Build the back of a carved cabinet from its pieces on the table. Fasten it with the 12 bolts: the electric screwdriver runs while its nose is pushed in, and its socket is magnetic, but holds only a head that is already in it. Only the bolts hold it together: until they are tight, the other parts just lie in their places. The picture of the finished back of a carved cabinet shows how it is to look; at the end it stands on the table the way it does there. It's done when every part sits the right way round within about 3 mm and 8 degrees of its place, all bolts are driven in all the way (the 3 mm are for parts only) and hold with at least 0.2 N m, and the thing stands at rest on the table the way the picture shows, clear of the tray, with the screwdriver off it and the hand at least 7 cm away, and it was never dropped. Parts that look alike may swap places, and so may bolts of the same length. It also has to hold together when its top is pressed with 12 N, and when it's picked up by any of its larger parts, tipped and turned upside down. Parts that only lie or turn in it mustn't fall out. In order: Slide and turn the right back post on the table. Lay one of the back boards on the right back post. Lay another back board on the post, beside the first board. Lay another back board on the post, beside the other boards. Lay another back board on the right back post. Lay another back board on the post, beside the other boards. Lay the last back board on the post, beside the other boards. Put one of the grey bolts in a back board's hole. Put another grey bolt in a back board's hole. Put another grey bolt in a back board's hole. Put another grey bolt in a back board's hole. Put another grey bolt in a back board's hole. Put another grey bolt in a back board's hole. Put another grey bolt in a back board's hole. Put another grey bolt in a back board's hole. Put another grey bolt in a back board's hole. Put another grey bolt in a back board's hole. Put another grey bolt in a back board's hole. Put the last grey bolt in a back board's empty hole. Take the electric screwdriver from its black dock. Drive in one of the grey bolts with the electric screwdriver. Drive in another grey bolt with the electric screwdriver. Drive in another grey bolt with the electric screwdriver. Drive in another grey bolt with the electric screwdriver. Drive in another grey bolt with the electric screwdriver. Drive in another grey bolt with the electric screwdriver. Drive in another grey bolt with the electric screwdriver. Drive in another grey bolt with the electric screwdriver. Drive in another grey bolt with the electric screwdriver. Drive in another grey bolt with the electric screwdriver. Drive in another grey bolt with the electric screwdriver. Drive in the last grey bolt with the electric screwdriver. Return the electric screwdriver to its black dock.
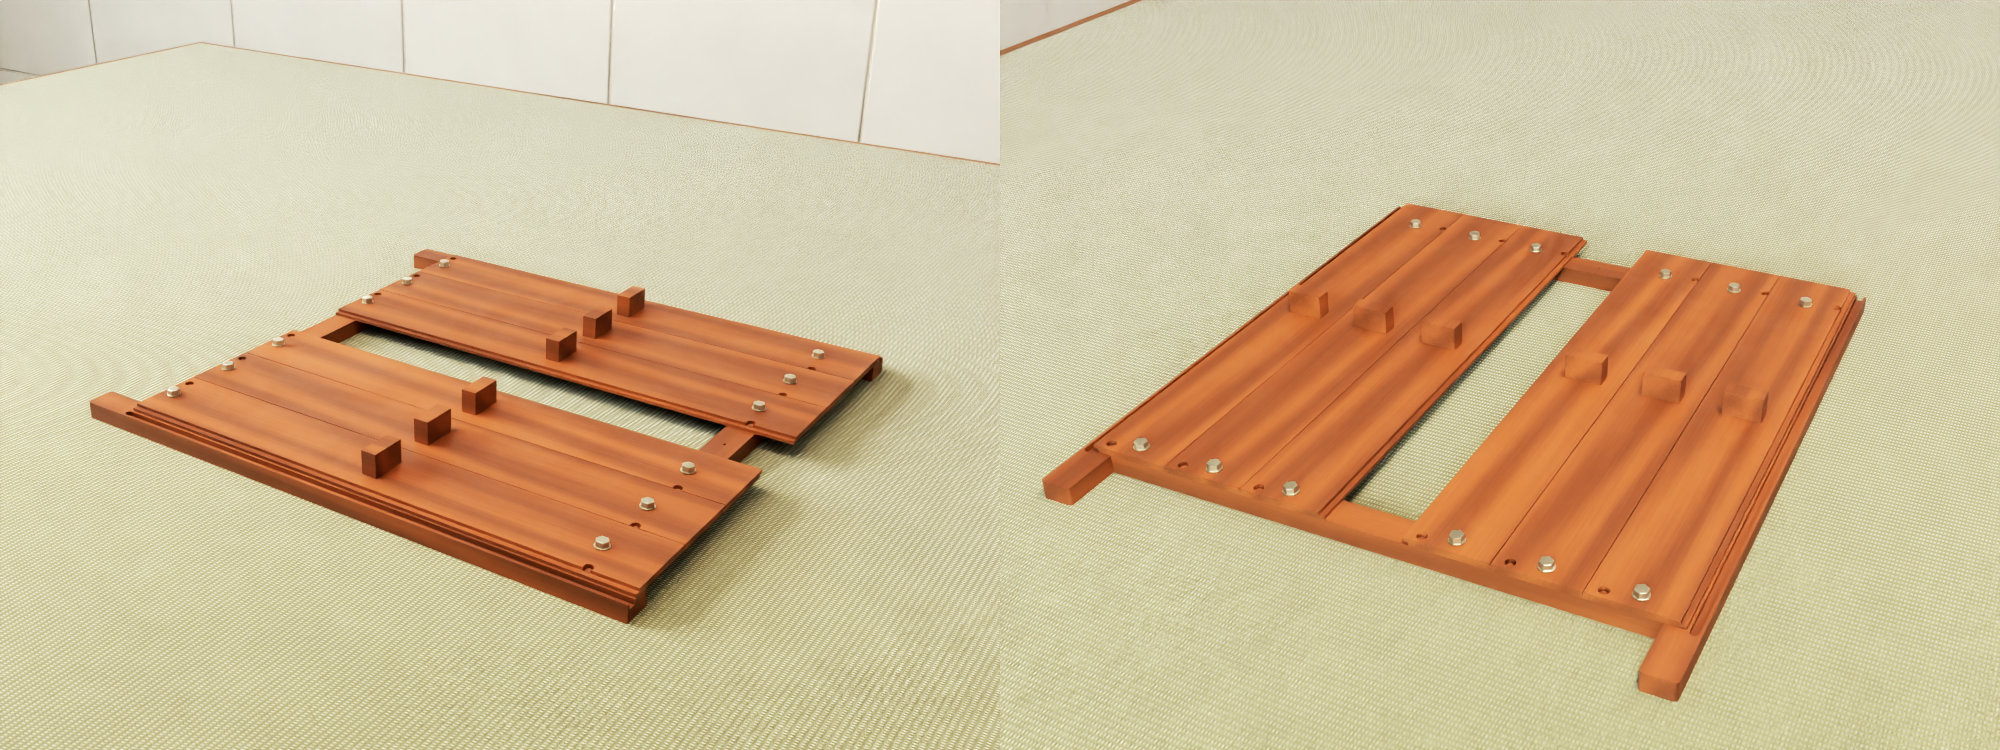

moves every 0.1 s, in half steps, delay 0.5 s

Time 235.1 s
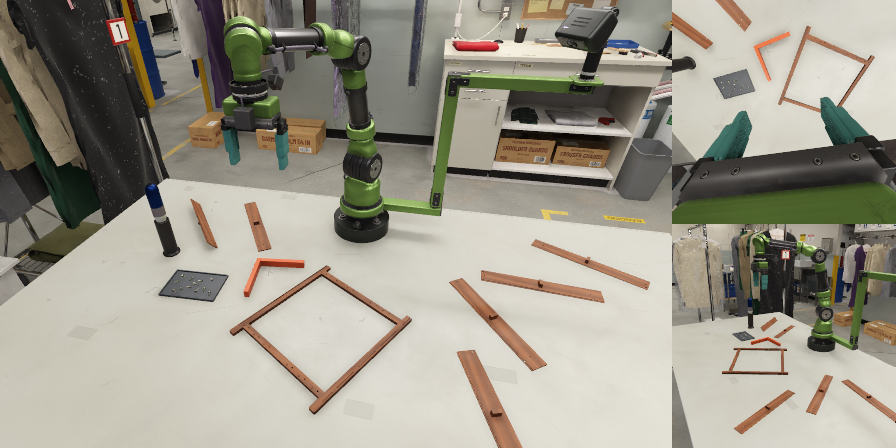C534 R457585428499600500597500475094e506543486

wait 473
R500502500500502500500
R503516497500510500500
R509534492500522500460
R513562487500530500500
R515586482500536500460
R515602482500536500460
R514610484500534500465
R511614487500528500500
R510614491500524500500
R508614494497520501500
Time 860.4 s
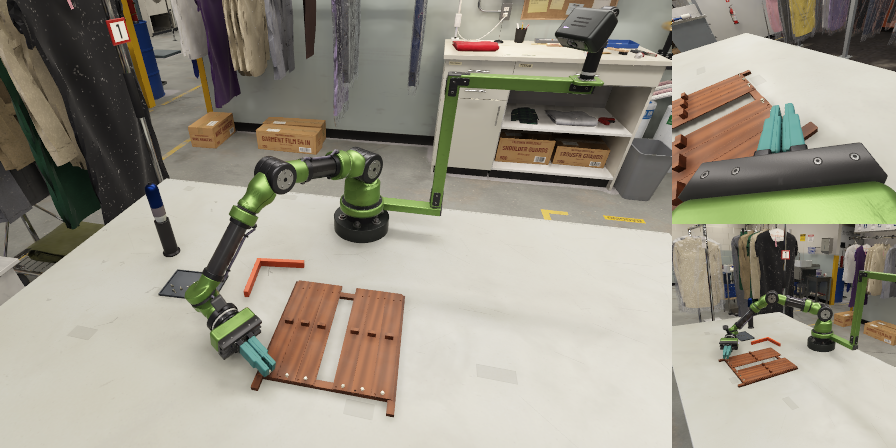C534 R462665365571525434432499427006e462599445

R503502499
R503504499
hold
R500506500
hold
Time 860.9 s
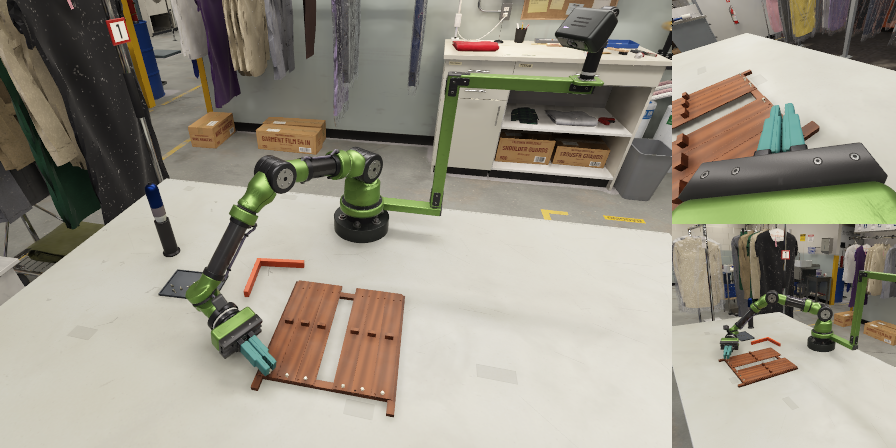C534 R462665365571525434432499427006e462599445

hold
hold
hold
Re509500492
hold
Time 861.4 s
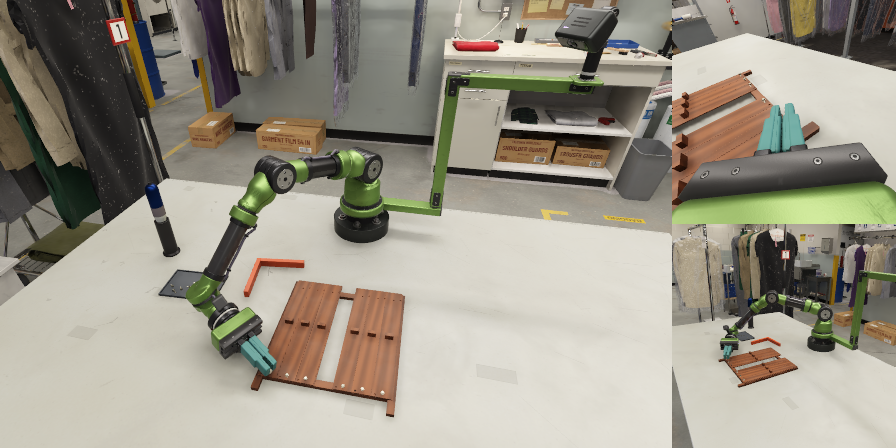C534 R463665365571525434432499426006e462599445

hold
hold
hold
R500504500
R500500500
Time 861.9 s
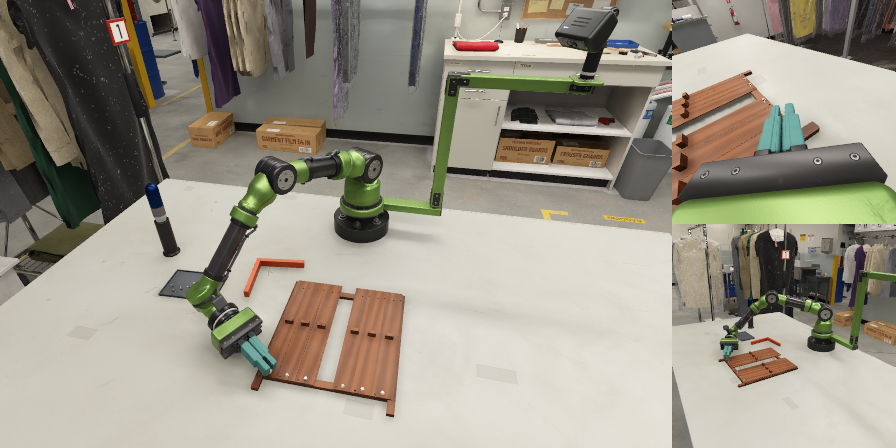C534 R463665365571525434432499427006e462599444

R500498500
R497498501
R495500502
hold
R498502499
R501502498
R503502499
R503502499
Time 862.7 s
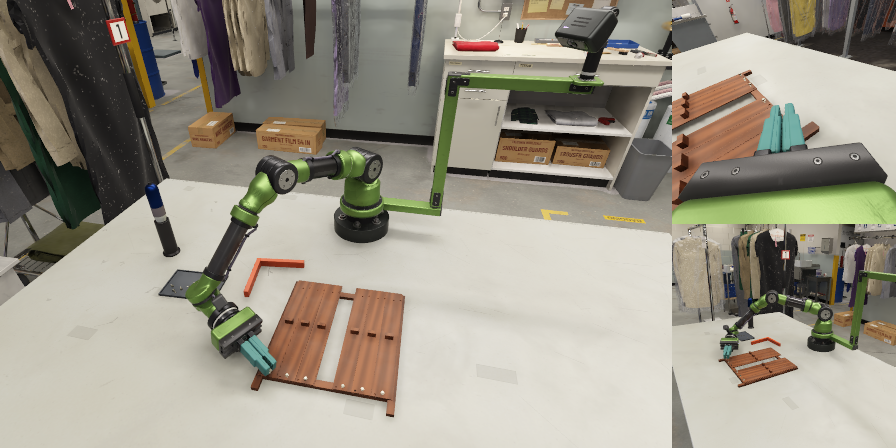C534 R462665365571525434432499427006e463599444

hold
R500502500
hold
hold
hold
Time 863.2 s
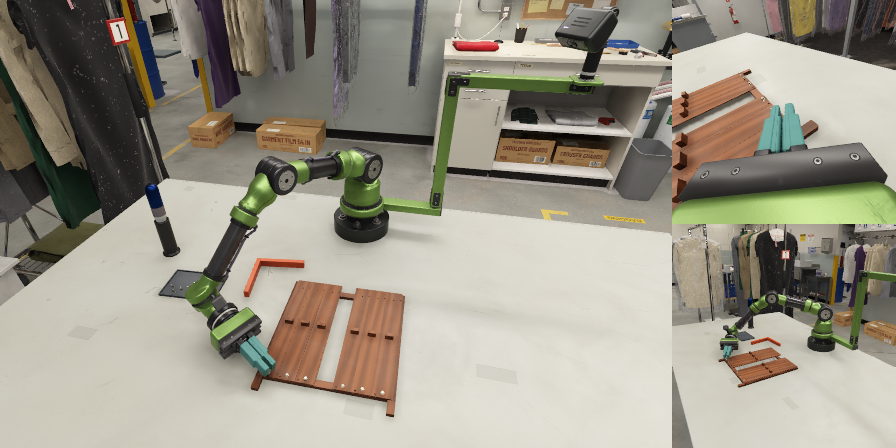C534 R462666365571525434432499427006e463599444

hold
hold
hold
hold
hold
hold
R500500500500500500518
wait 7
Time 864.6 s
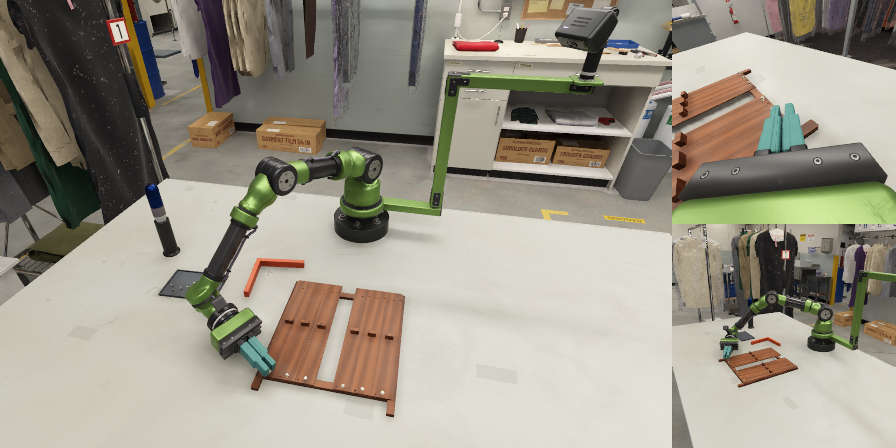C534 R462666365571525434432499427007e463600444

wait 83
R499488502
R497470503500502500500
R479462518501516503500
R459464539503532503500
R440476558505546504500
R427490570507556504500
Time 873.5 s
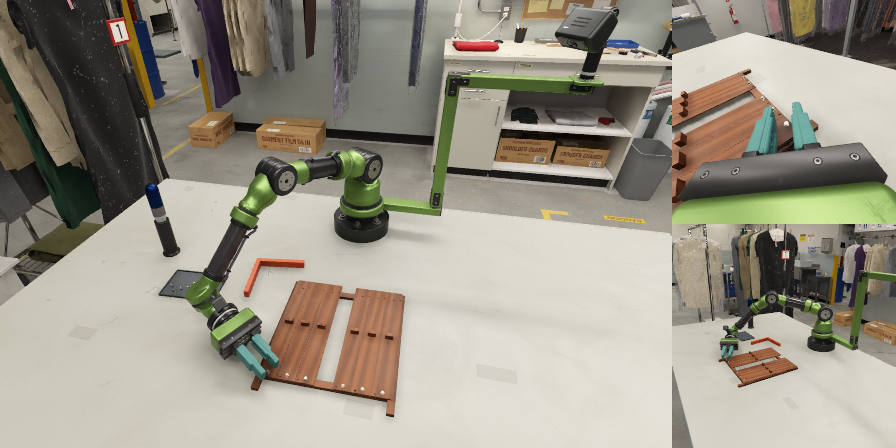C534 R462666365571525434432499427024e463600444

R418496578507562504500
R416496579508564503500
R416498579508566501500
R416500579510568501500
R415500581511570499500
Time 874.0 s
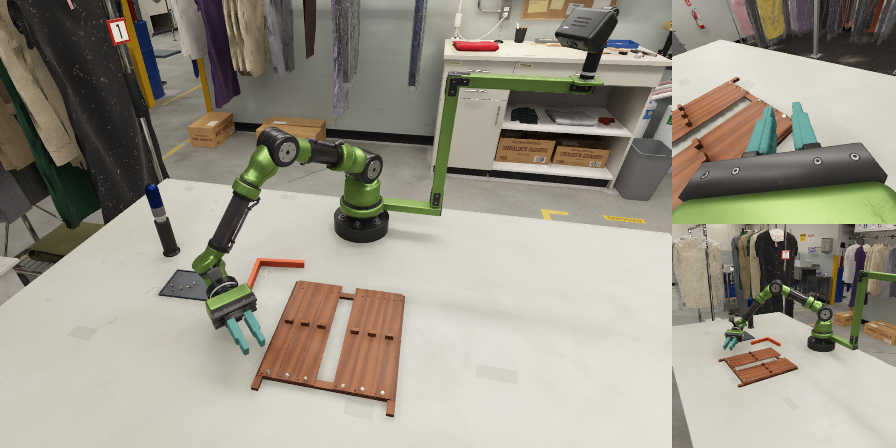C534 R452658375551529419415499447024e464585450

R414500585509572499500
R414500585510572497500
R414500585510572497500
R414498585508572494500
R414500585508572494500
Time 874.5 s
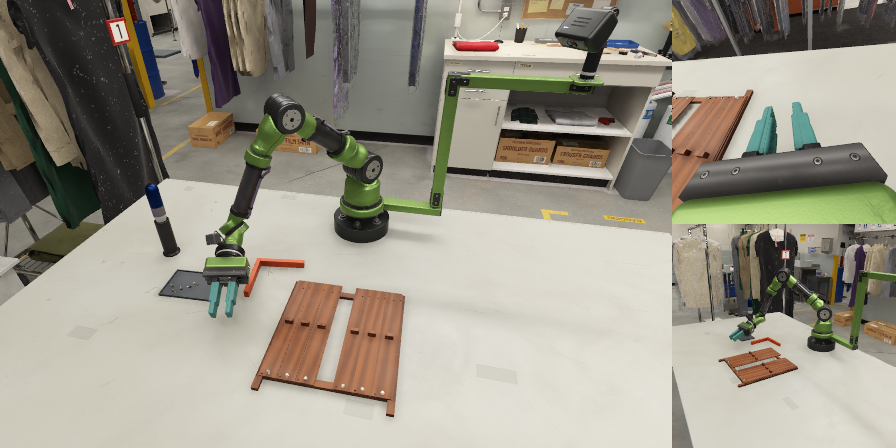C534 R430657396495536407400499506024e468570461

R417500581506568494500
R421500574504564493500
R434510562504554495500
R450524546503540497500
R469532528503524499500
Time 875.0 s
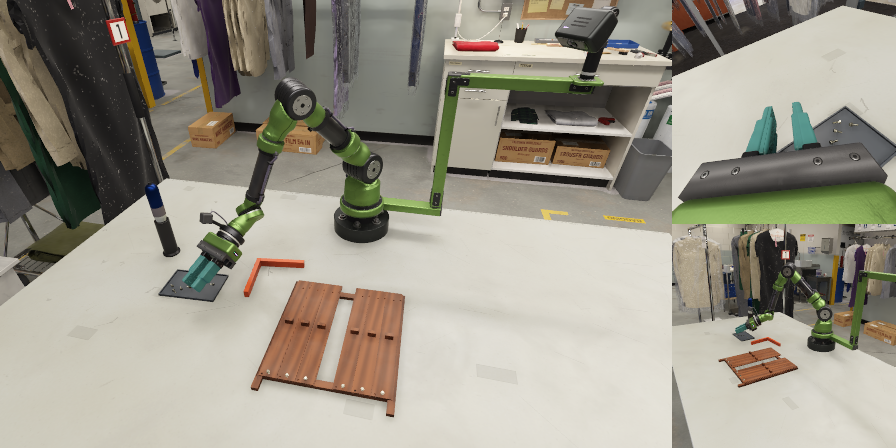C534 R407657419441544433425500566024e474562464

R485532512500512500500
R497522503
R500508500500500500500
hold
hold
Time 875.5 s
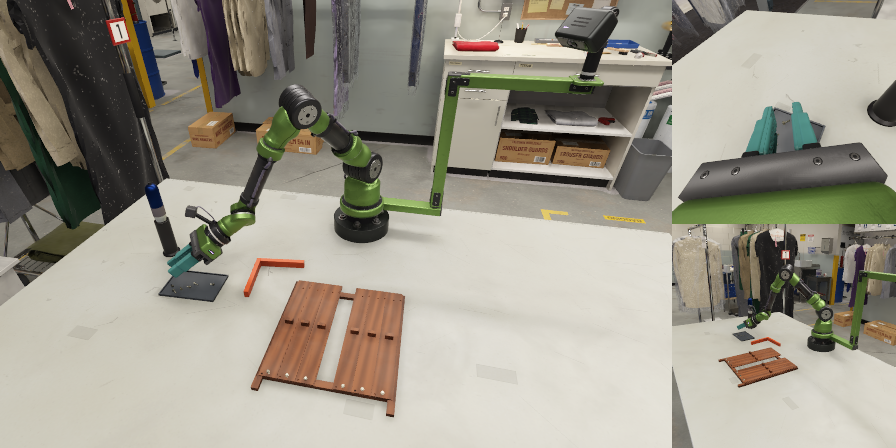C534 R390661436419550469464500593024e477565457

hold
hold
hold
hold
hold
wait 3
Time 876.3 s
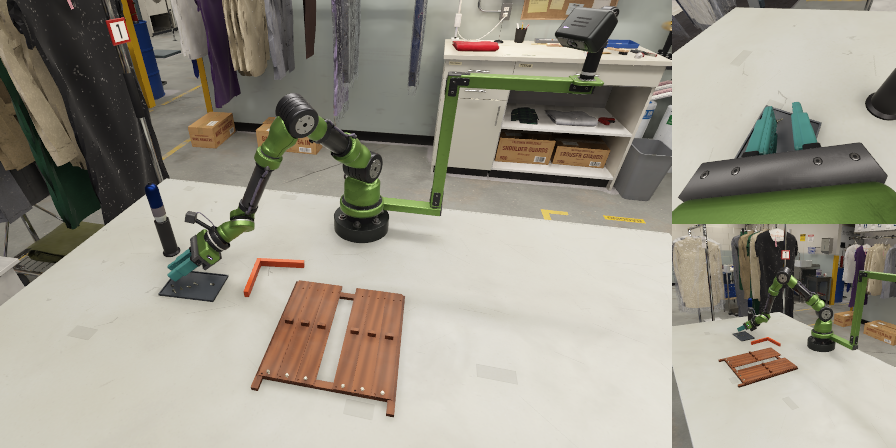C534 R389664437418550471467500594024e476569454

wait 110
R500498500
R498484499501500498500
R498470499502500494500
R501472498508502477500
R504484495512506458500e518464534
R503490497516508446500
R506494500520510443500
R508492503520512441516
R515494501516514440500
R520498498513516437500
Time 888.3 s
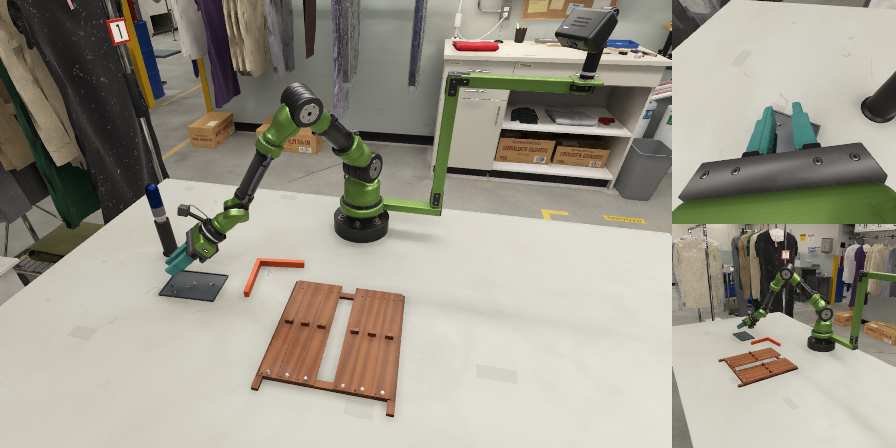C534 R389660436424560474468500595024e478564457

R535496495509524444540e458532505
R555492494503540461540e487510502
R561490496501546490536
R553492495502540518500
R539494497502528530500
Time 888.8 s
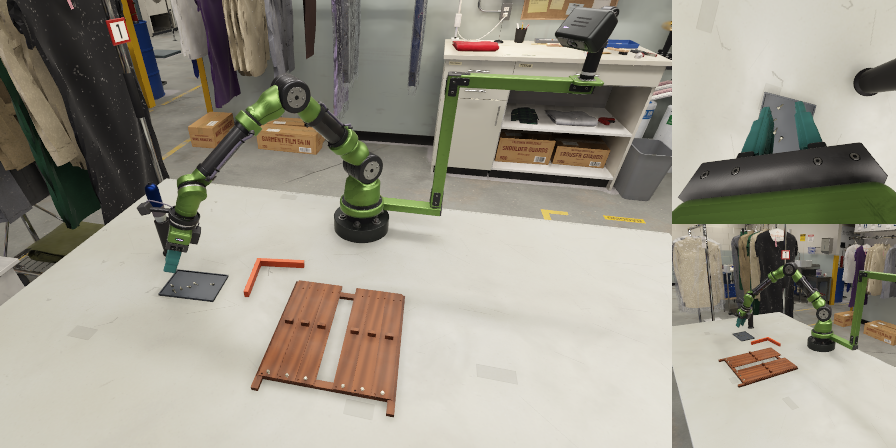C534 R391657436463593492478499598038e471561471

R528496499502520526500
R516498501500514517500
R508500501
hold
hold
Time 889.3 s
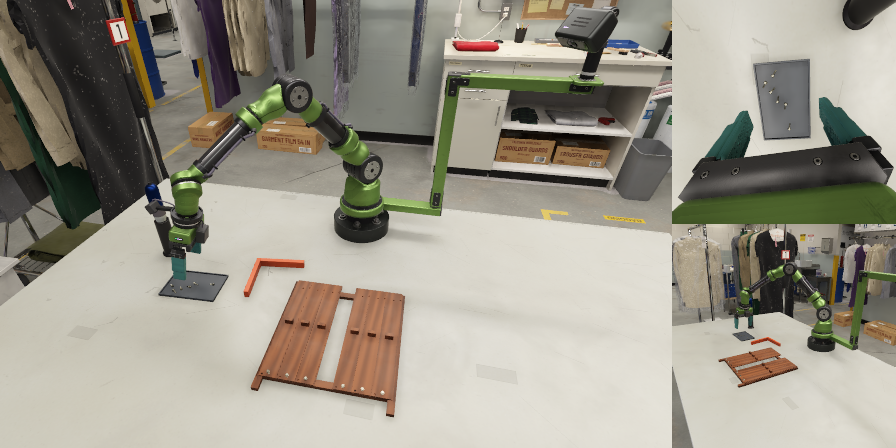C534 R404655435475597503510500599090e472561470

hold
hold
hold
hold
hold
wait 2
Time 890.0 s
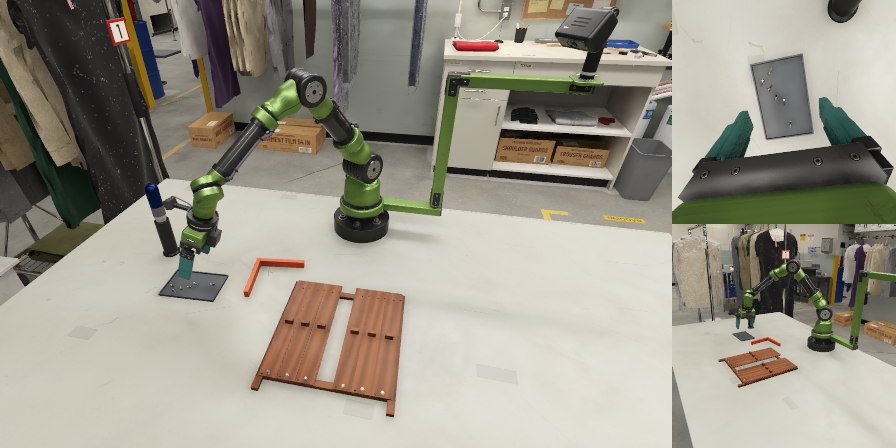C534 R407655435466594506518501598090e480557467

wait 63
R498500499502500501500
R491500501503508510500
R482500502505520521460
R470502502512532534500
R457504502519542544460
R449508501525548551460
R447514501530550553460
R454522499531546546465
R462530500527538537500
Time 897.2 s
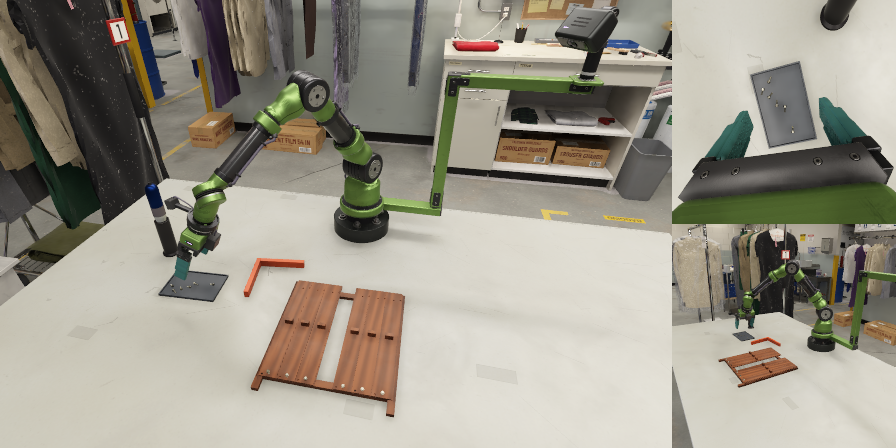C534 R404655435457590512528500596090e482558463

R475536500519526524500
R487534500511512512500
R496520501
R499508502
R500502500
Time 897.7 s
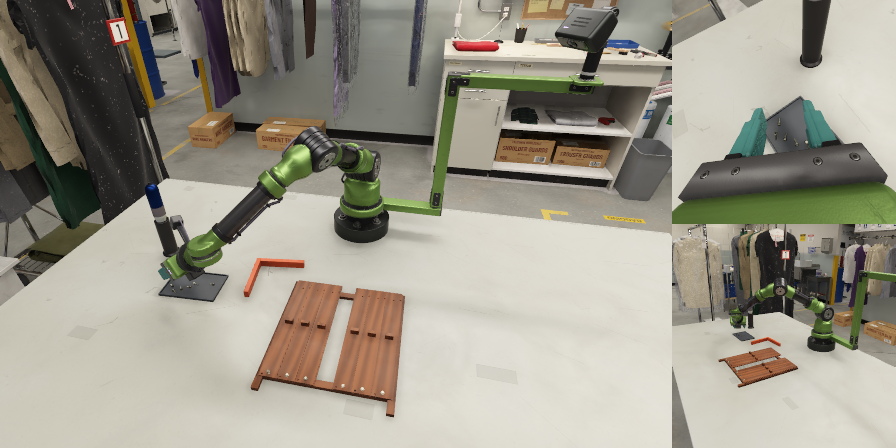C534 R391659435439559553565499576048e486581437

hold
hold
hold
hold
hold
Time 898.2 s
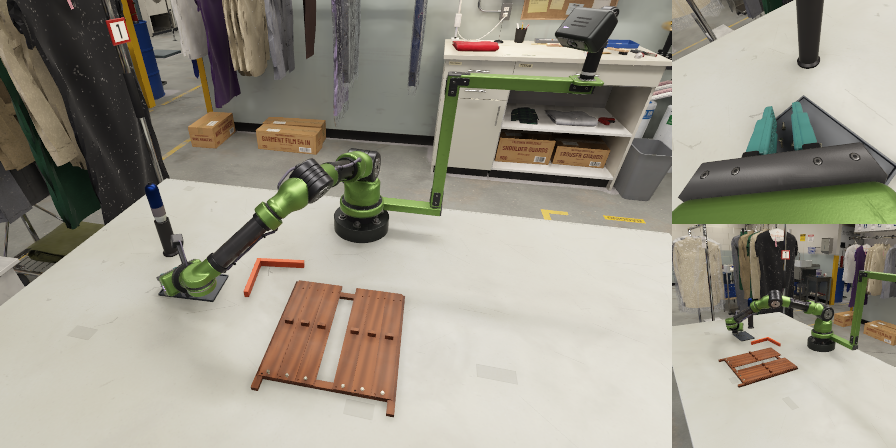C534 R389665436439550562572500570024e483596431

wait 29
R500500500500500500487
R497506497
R493512496
R493516496
R496514499
R501512498
R500510500
R500508500
R500508500500500500489
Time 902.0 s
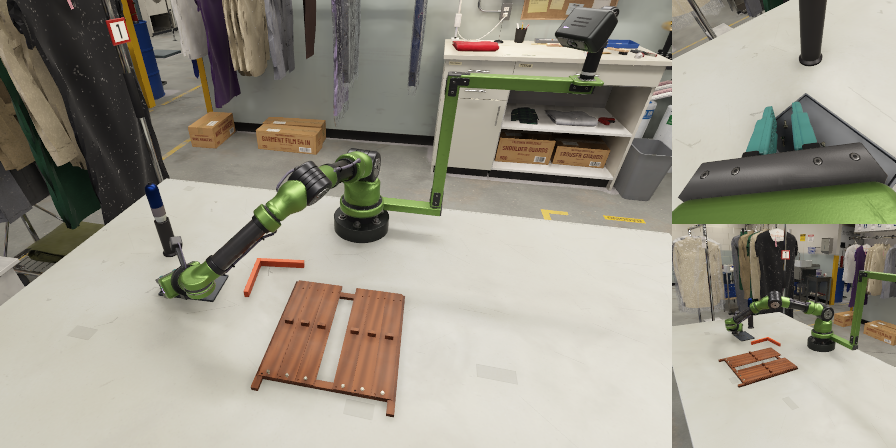C534 R388666435439550562572500570020e482598431

hold
hold
hold
hold
hold
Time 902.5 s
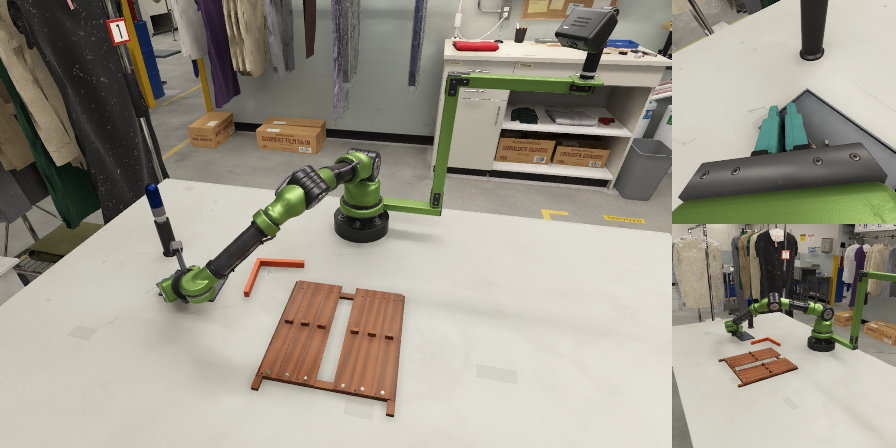C534 R388669435439550562571500570007e481600430

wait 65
R502502501
R503484499498498499500
R509464492498496499500
R527450476495490496500
R552452459492484491500
R574470445491478489500
R587490439490474486500
R595500440491470484500
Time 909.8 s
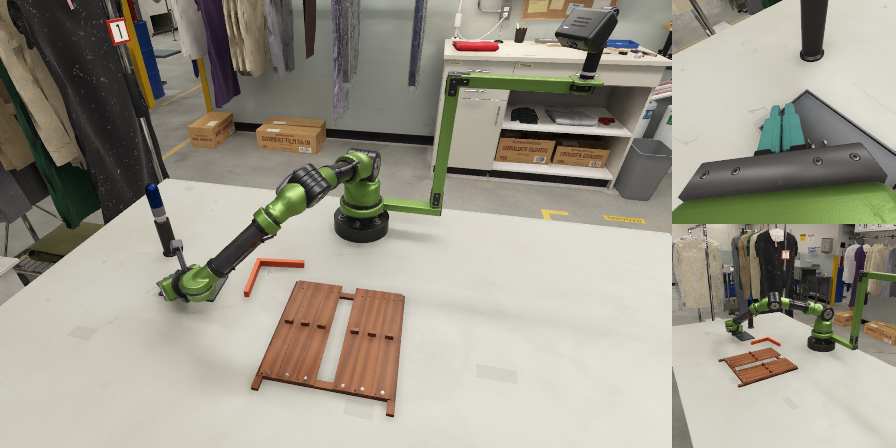C534 R388667434439550561571500571006e482599431

R600500442489470483500
R603500447489470482500
R605500452492468480500
R609500455493468478500
R610498457495466479500
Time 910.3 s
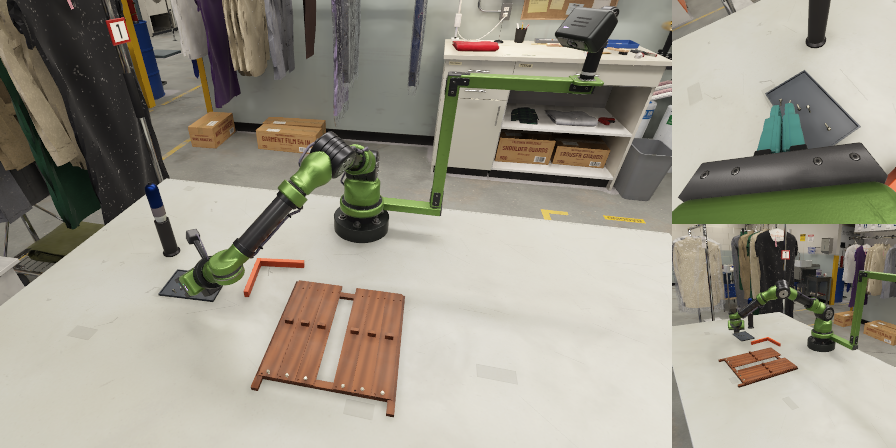C534 R405659422434560545556500583006e494582432

R609498461495466479500
R610500464495466477500
R612502469498464476500
R617502475500462475500
R619504480500462475500
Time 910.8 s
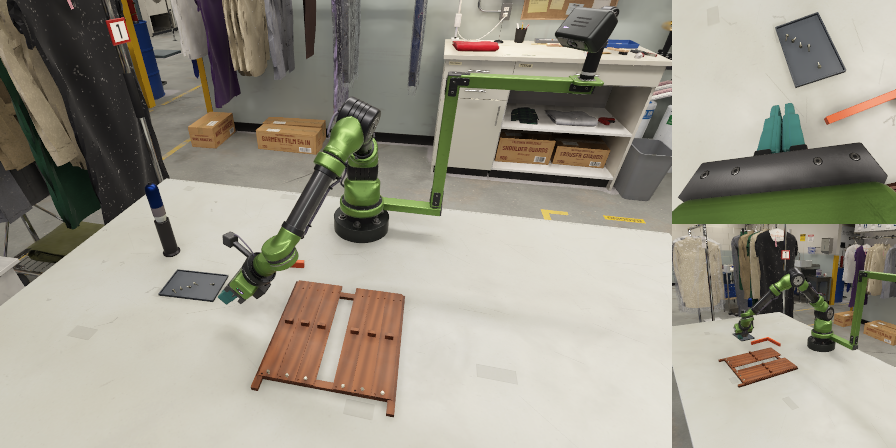C534 R434659408436574519529500596006e508567440

R620504484503462473500
R620504490505460474500
R621502497507458473500
R621504504509458474500
R620504507512458472500
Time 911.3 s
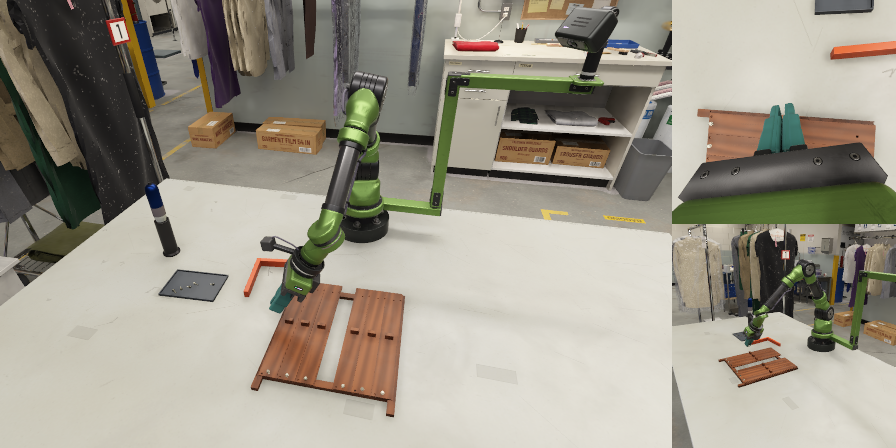C534 R464659400450587498495500600006e514556452

R619504516514456473500
R617500523515456474500
R614502526519456477500
R609504527520456477500
R594506528517462481500
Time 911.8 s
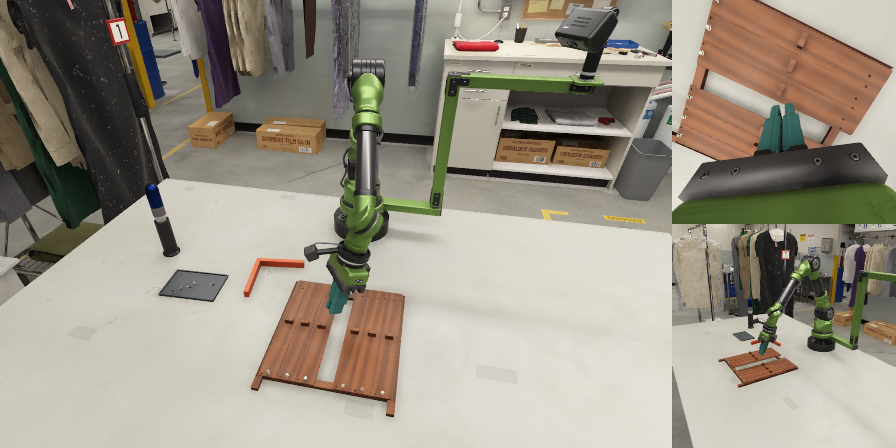C534 R497660399474596489459500591006e514551460

R573508527515470486500
R543518517510482491500
R519528507506492496500
R504520501
R500508500500500500500
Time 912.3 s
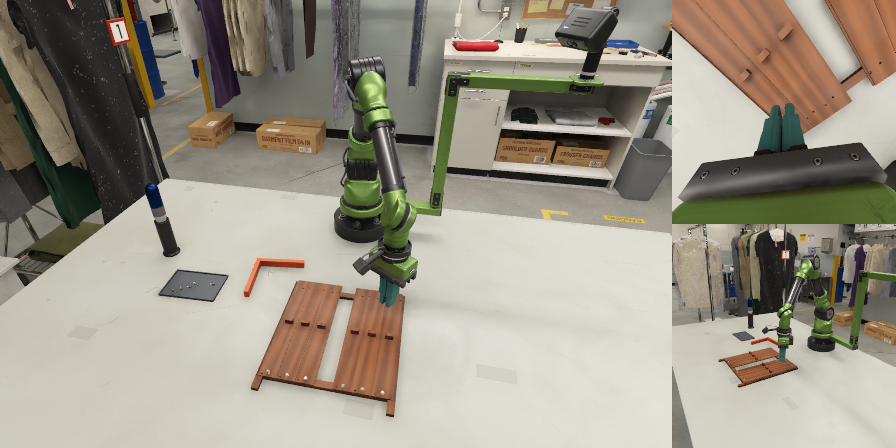C534 R527661405498600499426499567006e513550461

hold
hold
hold
hold
hold
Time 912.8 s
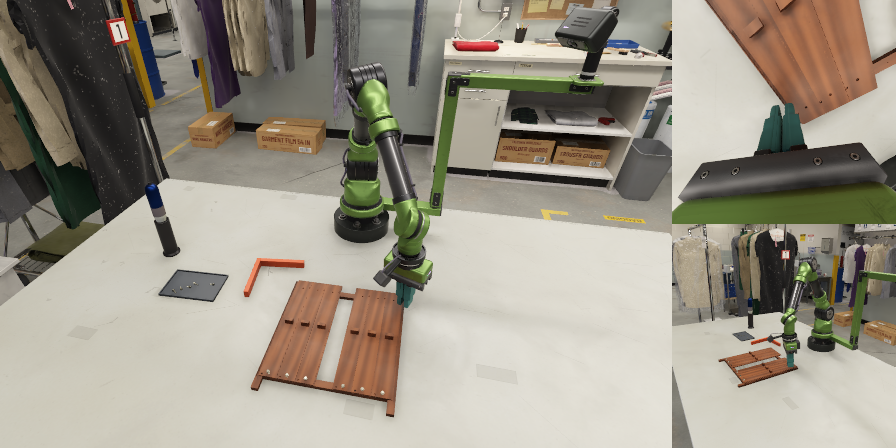C534 R535665408503600505418500558006e513553457

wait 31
R495500502
R484504509
R476508515
R474510514
R478508514
R482508511
R487508506
R495508502
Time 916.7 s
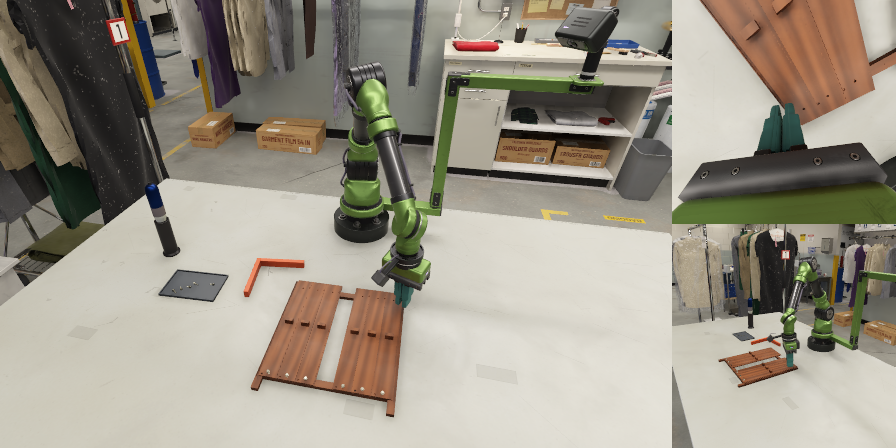C534 R533665409503600505418500558006e513553457

R499508502
R500506500
hold
hold
hold
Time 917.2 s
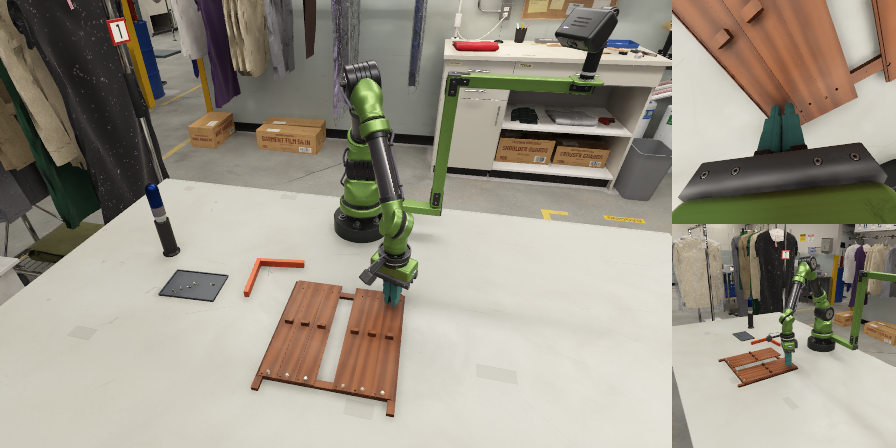C534 R528668412503600505418500558006e511552458

R500502500
hold
Re488502498
hold
hold
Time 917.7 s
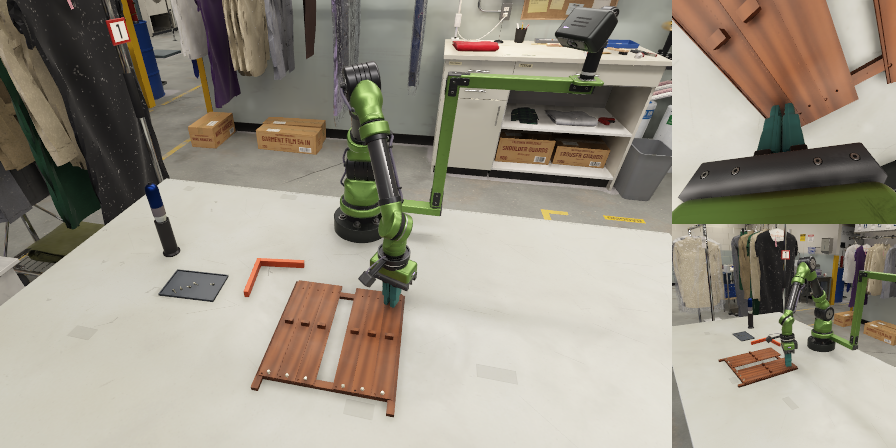C534 R528669412503600505418500558006e510553458

hold
hold
hold
R500500500
R500498500
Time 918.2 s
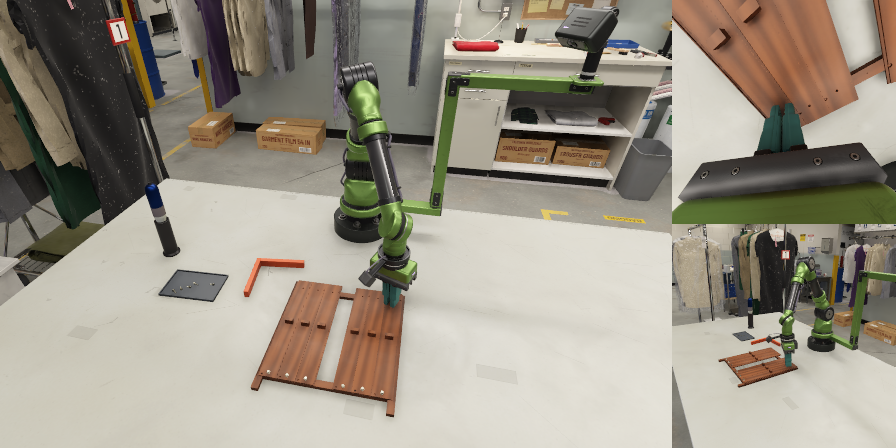C534 R528669412503600505418500558006e509553458

R502498501
R503500503
hold
R502502501
R502502501
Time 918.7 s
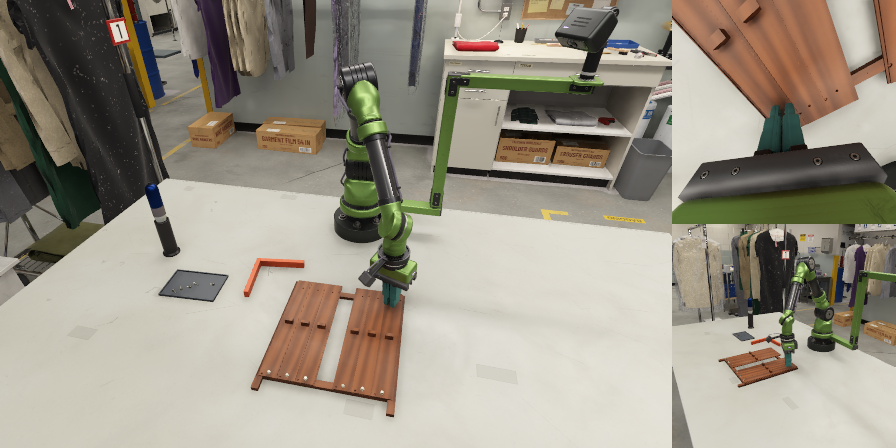C534 R528669412504600505418500558006e509553458

hold
R501502503
hold
hold
R500502500
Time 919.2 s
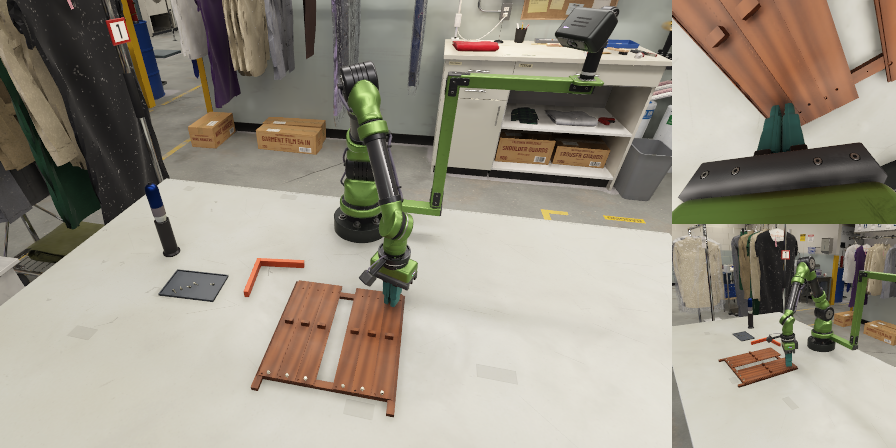C534 R528669413503600505418500558006e509553458

hold
hold
hold
hold
Re484502497
